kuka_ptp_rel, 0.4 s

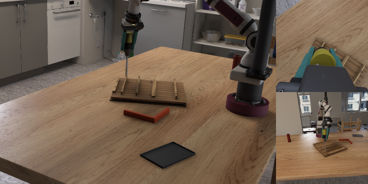R joints -9 48 61 -34 71 35, 567 31 175, 23 -19 -96, -64 -77 0, 38. Camera -309 1556 567, 44 -84 -32, -87 -49 6

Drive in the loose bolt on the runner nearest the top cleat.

PTP_REL {A1 0.00, A2 0.06, A3 0.08, A4 0.03, A5 -0.16, A6 0.09}
GRIP(27.6)
